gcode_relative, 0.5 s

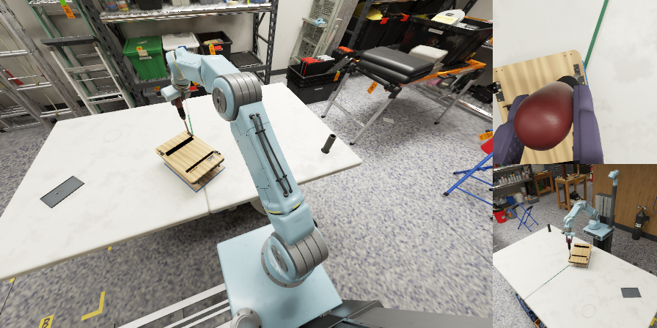R 760 204 301, 44 23 -87, 47 -88 1, 34. Base. Camera 11 159 698, 59 -21 -78, -34 -94 0

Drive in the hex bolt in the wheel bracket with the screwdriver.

G91 G1 X1.3 Y1.1 Z-0.2 A0.2 B0.0 C0.0 S25.8
